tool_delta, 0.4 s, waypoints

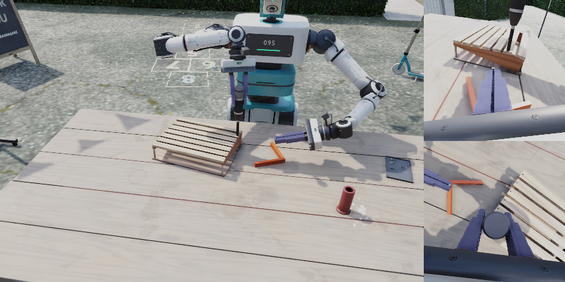R 110 639 1224, 5 94 -35, -99 1 -12, 36. L 270 782 1166, -96 27 11, 5 -24 97, 2. Base. Camera 875, 0 56 83, 100 0 0

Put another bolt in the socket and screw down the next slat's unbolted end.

R498501504499499500484 L518513552494517529498 B500500500
